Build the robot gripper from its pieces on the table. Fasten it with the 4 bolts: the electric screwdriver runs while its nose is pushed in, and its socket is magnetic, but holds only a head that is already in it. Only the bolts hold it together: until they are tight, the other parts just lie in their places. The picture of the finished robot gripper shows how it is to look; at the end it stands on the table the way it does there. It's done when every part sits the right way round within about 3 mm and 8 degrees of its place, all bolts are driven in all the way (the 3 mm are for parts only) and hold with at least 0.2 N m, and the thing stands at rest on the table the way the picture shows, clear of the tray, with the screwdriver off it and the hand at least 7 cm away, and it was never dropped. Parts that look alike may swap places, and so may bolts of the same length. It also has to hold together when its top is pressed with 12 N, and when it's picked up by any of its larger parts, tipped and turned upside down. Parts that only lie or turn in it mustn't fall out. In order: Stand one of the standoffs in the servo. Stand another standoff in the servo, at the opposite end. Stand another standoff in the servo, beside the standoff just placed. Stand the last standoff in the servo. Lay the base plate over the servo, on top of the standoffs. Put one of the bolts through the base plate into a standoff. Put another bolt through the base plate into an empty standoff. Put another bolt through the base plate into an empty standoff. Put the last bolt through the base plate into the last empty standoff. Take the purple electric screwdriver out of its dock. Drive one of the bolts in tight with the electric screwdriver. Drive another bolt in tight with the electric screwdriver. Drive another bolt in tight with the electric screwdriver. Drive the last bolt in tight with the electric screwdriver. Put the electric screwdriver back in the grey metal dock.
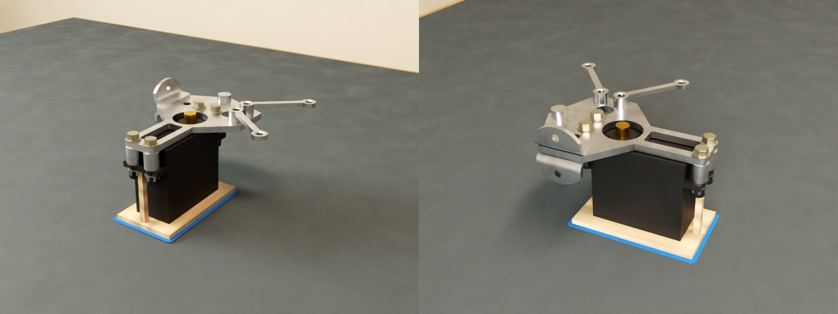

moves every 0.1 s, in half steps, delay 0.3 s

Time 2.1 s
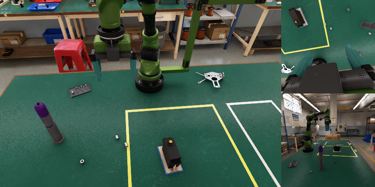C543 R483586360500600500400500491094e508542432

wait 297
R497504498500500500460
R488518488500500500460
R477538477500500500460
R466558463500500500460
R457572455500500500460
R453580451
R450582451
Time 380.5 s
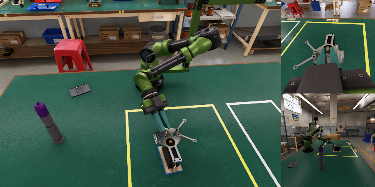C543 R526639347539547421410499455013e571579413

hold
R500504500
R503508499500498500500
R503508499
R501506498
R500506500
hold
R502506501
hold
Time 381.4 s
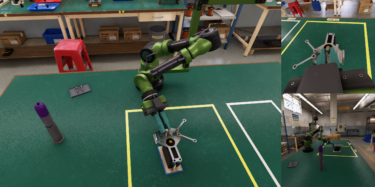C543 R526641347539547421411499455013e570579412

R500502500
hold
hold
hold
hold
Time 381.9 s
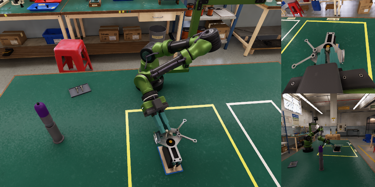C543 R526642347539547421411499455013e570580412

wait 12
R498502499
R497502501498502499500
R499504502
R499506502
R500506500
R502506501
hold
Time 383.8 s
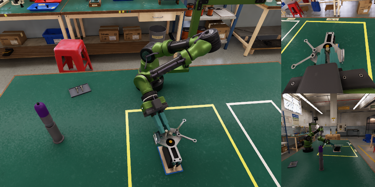C543 R526642347539546420410499455013e570580411

R500504500
hold
hold
hold
hold
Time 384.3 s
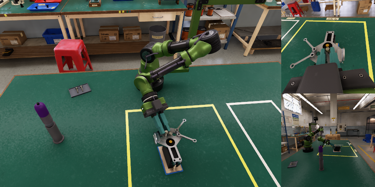C543 R526644347539546420410499455013e570581411

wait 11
R500498500500500500514
R500498500500500500505
hold
hold
hold
hold
hold
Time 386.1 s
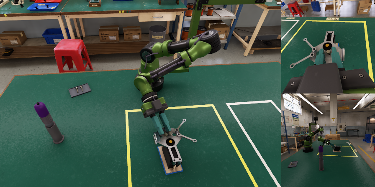C543 R526643347539546420410499455027e570581411

hold
hold
hold
hold
hold
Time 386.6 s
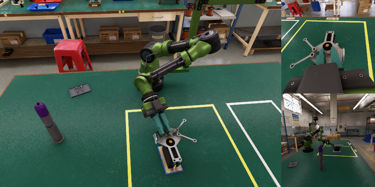C543 R526643347539546420410499455018e570581411

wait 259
R500492500
R500478500
R489466498504504500500
R468460495508516502500
R440464494513530506500
R412474496522544506500
R391484502527552505500
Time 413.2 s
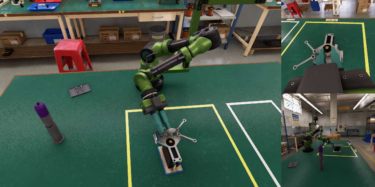C543 R523637347535549420408499460018e571578415

R382494513528558503500
R382500522529558501500e495536462
R383502528529558499500
R384504533528558496500
R387506540528558491500
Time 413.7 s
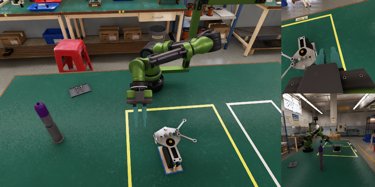C543 R495633348496568427400500505018e572583411

R393508545526558488500e448518439
R400510550524558487500
R404512554524558484500
R407512561523558481500
R413510567520558479500e409502450
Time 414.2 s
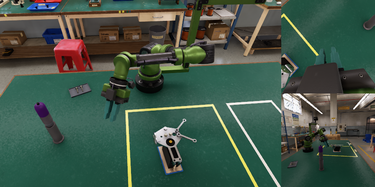C543 R466635359471585456416500555018e560588396

R418508570516558477500
R423510573514556476500
R427514578511556474500e390494473
R434516582509556473500
R439514585506556471500
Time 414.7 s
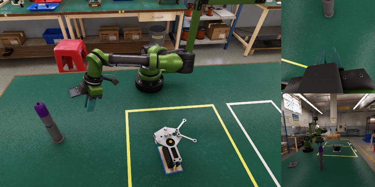C543 R443638377475596488456499590018e535587383

R444514585503556472500e381494503
R450516587500556472500
R456516588498556473500
R460516590493558473500e385496536
R463516592490558473500
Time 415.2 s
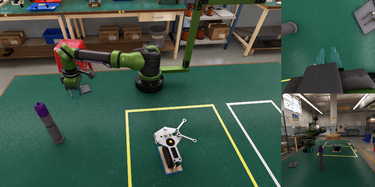C543 R427642399499600501506499600018e504585382

R468516593488556474500
R471516590485556475500e396500564
R474518589483556478500
R479524590482558480500
R484528588478558482500
